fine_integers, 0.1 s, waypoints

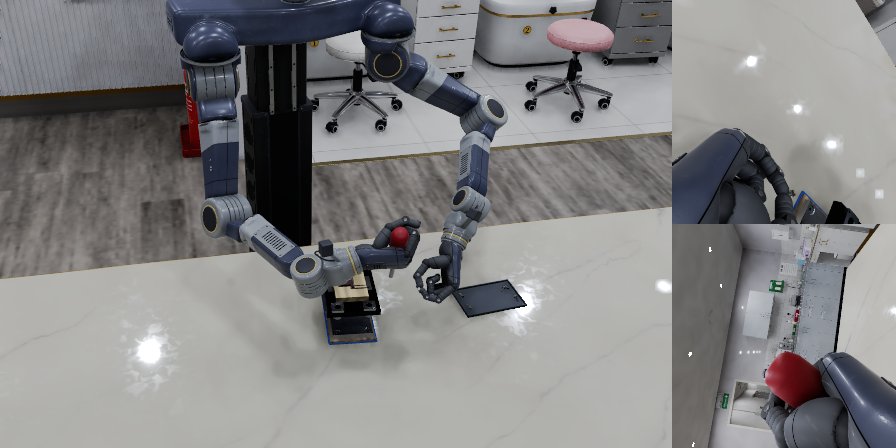R 520 75 296, -42 76 49, 80 56 -19, 0, tips 35 63 103, 20 36 71, 5 36 68, -9 32 63, -22 31 60. L 506 105 92, 4 -96 -28, -74 -21 64, 0, tips 18 -40 106, 19 -52 107, 7 -45 63, -10 -43 56, -22 -42 51. Base. Camera 1620 -558 1149, -76 32 -57, 38 93 2
52021,7514,29565,-6551,-8743,-7633,0,3530,6252,10295,1973,3550,7113,533,3625,6834,-943,3242,6315,-2183,3138,6005,50623,10484,9181,17460,-7395,6059,0,1758,-4029,10582,1920,-5244,10745,673,-4475,6278,-1013,-4261,5632,-2182,-4185,5125,0,0,0

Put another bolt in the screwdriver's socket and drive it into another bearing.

57038,6797,30270,-7087,-7373,-7946,0,3397,6454,10206,2185,4542,5485,481,4525,5634,-1049,4340,5413,-2201,4230,4799,50605,10142,9104,17063,-7574,6115,0,1815,-4370,10412,1952,-4804,10548,670,-4476,6270,-973,-4141,5740,-2144,-4184,5122,30,-75,4
